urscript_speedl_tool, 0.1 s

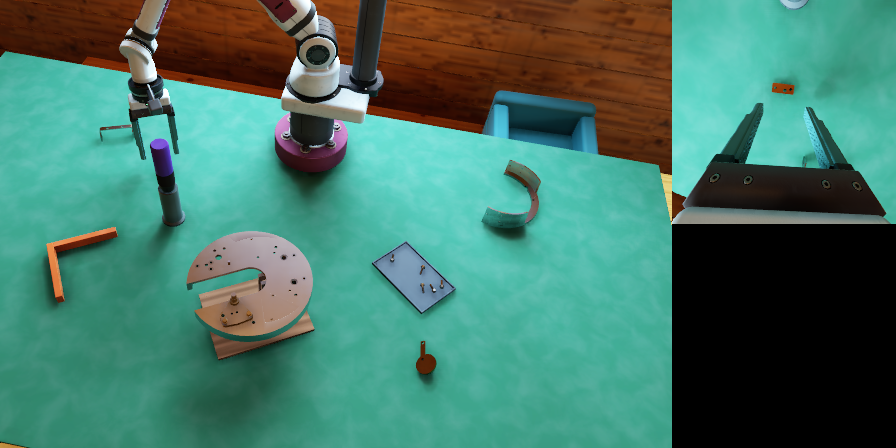R -319 1002 1002, 6 98 -18, -95 0 -31, 60. Camera 1042, 6 77 63, 100 -7 0

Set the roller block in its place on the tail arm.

speedl(in_tool([0.067, -0.009, 0.002, -0.01, -0.08, 0.06]), a=5)
rq_move(102)
